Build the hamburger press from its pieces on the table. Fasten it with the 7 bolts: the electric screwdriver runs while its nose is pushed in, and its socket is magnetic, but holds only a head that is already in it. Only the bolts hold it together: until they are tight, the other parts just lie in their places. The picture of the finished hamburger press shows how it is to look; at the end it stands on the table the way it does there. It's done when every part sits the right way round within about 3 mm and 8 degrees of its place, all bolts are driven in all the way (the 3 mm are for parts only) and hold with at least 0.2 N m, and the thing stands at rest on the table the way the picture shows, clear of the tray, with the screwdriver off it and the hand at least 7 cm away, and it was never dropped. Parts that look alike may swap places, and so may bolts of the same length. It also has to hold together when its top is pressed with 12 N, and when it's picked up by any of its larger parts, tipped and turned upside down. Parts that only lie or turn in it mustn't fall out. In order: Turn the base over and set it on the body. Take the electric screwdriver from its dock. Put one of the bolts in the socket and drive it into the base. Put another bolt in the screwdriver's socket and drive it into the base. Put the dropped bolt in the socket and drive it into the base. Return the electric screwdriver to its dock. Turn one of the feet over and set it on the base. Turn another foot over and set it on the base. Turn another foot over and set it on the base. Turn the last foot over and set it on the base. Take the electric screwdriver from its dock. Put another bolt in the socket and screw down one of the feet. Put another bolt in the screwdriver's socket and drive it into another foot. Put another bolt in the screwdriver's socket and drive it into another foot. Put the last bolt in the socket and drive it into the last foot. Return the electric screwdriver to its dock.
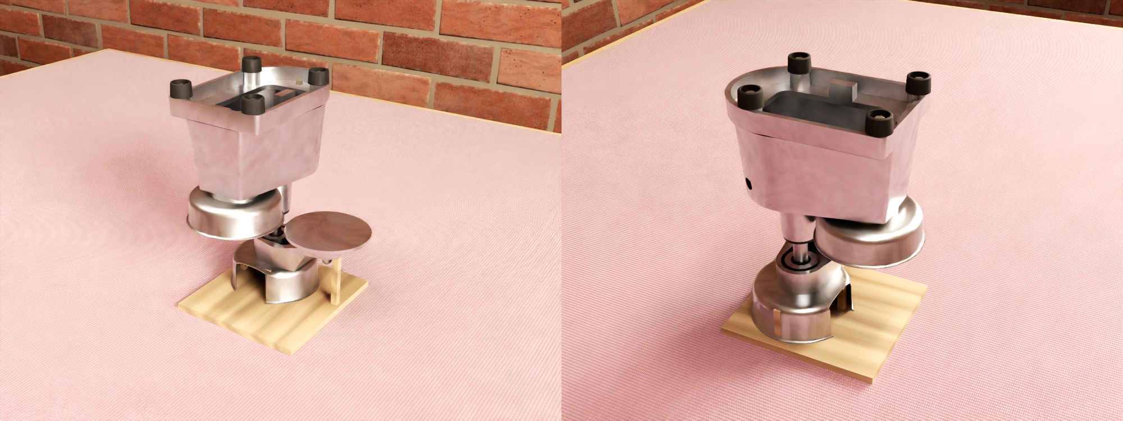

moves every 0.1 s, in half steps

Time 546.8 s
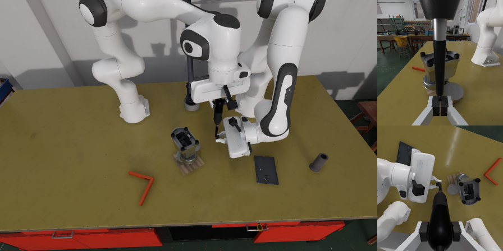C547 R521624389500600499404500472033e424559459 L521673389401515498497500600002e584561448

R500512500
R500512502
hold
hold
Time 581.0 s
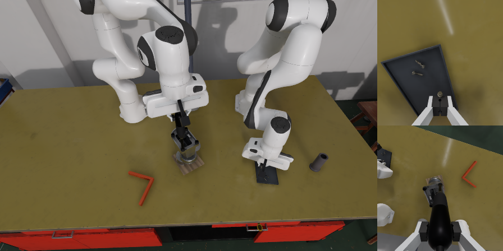C547 R486624374500600499404500472033e417555472 L576711376498600500406498535002e590567437

L488480503503446506500
R500510500 L488480503503444506500
L488480503503444506500
L486480502503444506500
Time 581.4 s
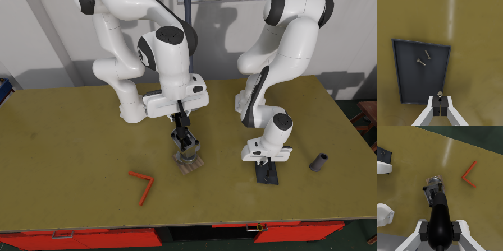C547 R486625374500600499404500472033e417555472 L573707377494600500400494494002e589565441

L485480504505444509500
R498508502 L485480504505444509500
L487480505507444507500
L487482505507444507500
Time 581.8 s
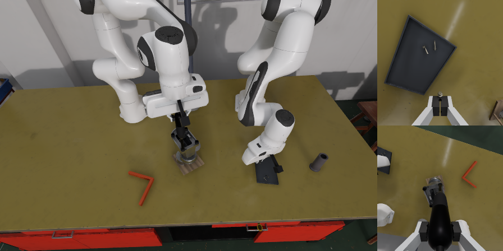C547 R485625374501600499404500472033e417555472 L570703378488599500412489454002e587562446

R500510500 L485482506509444509500
L485482506509444509500
L485482504509446509500
L483482504511446509500
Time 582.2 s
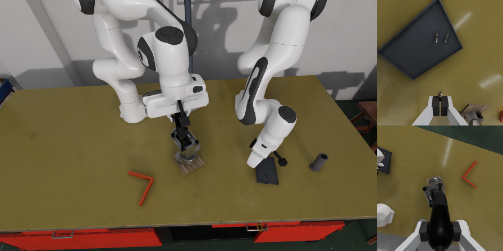C547 R485625374501600499404500472033e417555472 L567699379481598500439488422002e585561450

L483482506513444509500
L483482506513444511500
L483482504513446511500
R500508500 L483482504515448512500
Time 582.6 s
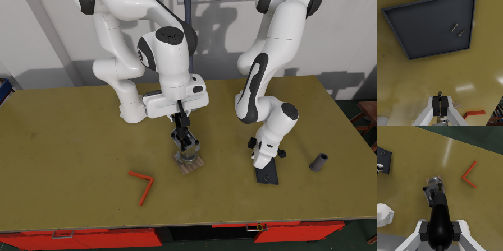C547 R485625374500600499404500472033e417555472 L564696380474596500477493403002e583559454

L483482504517448512500
L483484504519448512500
L481484504519448512500
L481484504519448512500
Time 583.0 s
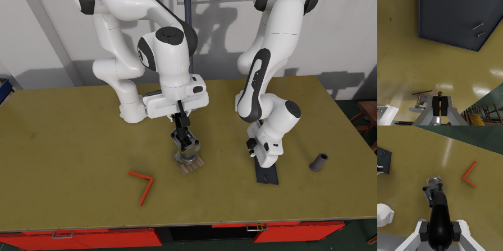C547 R486625374500600499404500472033e417555472 L560692381466594500516506401002e582558457

R500510500 L481484506521448512500
L481484506523448515500
L481484506523450515500
L479484506525452515500
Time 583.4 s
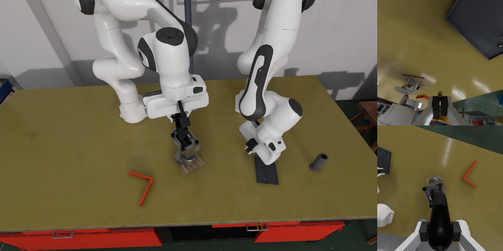C547 R486625374500600499404500472033e417555471 L556689382457590500550524417002e581557460

L479484506527452515500
L481486506527452515500
L481486506529452515500
R500510500 L479486506528454517500
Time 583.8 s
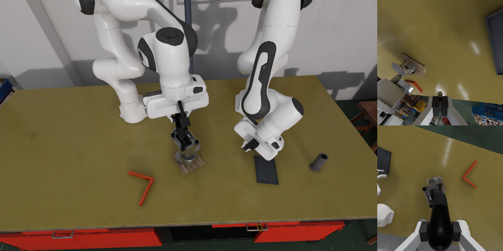C547 R486625374500600499404500472033e417555471 L552686383449586499570541442002e581557463

L479486504530454517500
L479486504532456518500
L479486506534456518500
L479486506534458518500
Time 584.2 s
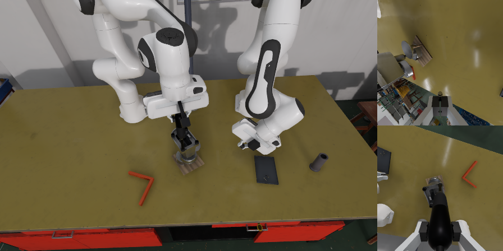C547 R486625374500600499404500472033e417555471 L547683385437578499577562484002e581556464

L477486506536460520500
L477486506536462520500
L477486506538462520500
L477486506540464520500
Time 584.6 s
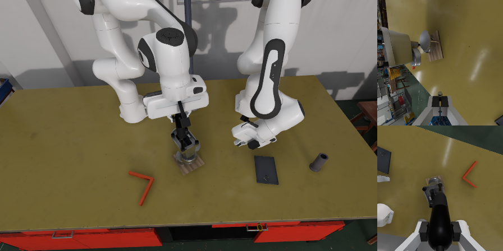C547 R486625374500600499404500472033e417555471 L543680386429570499568570519002e581556464

L479488506542466521500
L479490506542468523500
L477490506542468523500
L477488506544470523500
